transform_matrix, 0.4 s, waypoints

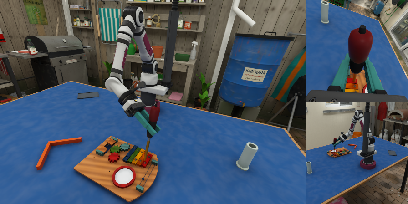R 397 181 165, 26 83 -49, 95 -13 28, 29. Camera 786 292 485, -85 -28 -46, -34 94 7
matrix: -0.166 0.951 0.260 0.397 0.539 -0.133 0.832 0.181 0.826 0.278 -0.490 0.165; gripper: 0.029

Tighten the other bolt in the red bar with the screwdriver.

matrix: 0.058 0.990 0.127 0.436 0.513 -0.139 0.847 0.162 0.856 0.016 -0.516 0.172; gripper: 0.019
